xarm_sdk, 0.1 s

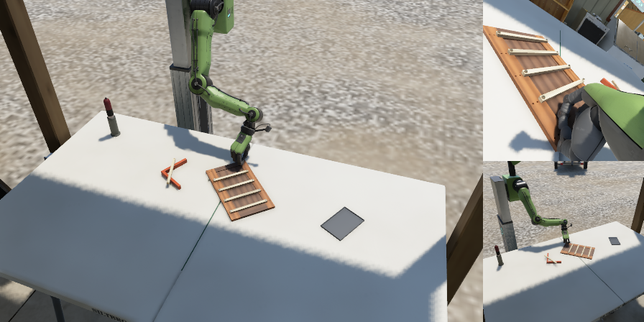R 365 -529 14, 0 0 -100, -37 -93 0, 0, tips 16 41 104, 23 49 106, 6 45 70, -10 42 61. Base. Camera 821 -1827 1197, -25 72 -65, 95 32 -1
arm.set_servo_cartesian([365.4, -528.8, 13.6, 180.0, -0.2, -21.4])
arm.set_gripper_position(0)
arm.move_thumb(16.0, 41.2, 104.4)
arm.move_index(23.2, 49.3, 106.1)
arm.move_middle(6.3, 44.7, 69.7)
arm.move_ring(-10.1, 42.0, 61.2)
base.move(0.0, 0.0, 0.0)

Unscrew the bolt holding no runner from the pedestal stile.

arm.set_servo_cartesian([363.8, -529.5, 11.8, 179.9, -0.1, -21.5])
arm.move_thumb(9.8, 37.7, 104.8)
arm.move_index(26.6, 54.0, 107.0)
arm.move_middle(6.3, 44.7, 69.8)
arm.move_ring(-10.0, 42.0, 60.9)
